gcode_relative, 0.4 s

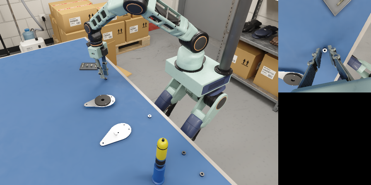R 380 -312 38, -6 10 -99, -87 -50 0, 25. Camera 769 655 752, -42 -64 -64, -84 54 1

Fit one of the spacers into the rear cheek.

G91 G1 X-0.1 Y0.3 Z-8.8
